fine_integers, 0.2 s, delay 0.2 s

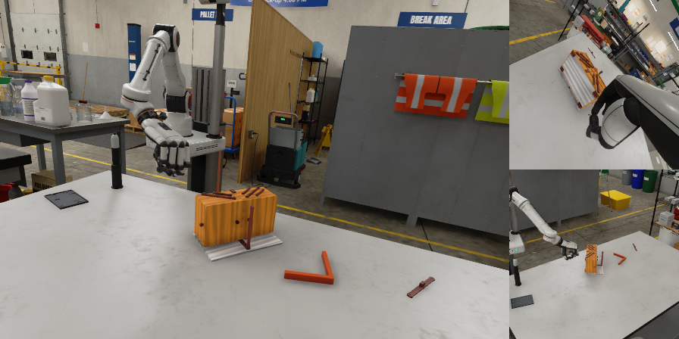R 518 485 171, 11 13 -99, -15 98 12, 0, tips 24 55 154, 26 76 156, 9 62 101, -14 58 90, -30 56 81. Base. Camera 1133 1188 503, -81 -51 -30, -55 83 10
51846,48509,17128,-2232,30096,1892,0,2394,5472,15436,2632,7607,15645,936,6186,10051,-1371,5765,8952,-3040,5608,8111,0,0,0

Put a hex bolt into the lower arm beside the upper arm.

48240,57145,18824,-4420,28643,2072,0,2417,5581,15380,2619,7483,15574,911,6170,10108,-1381,5804,8999,-2996,5623,8172,2,-13,-1
